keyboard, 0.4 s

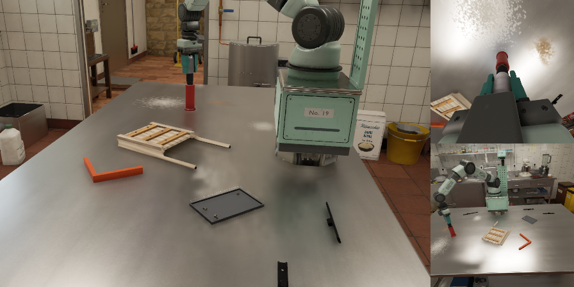R -96 301 1594, 0 100 1, 74 -1 68, 34. Camera 469, 1 36 93, 100 -3 0

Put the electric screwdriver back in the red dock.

> d1 f2 w1 x34
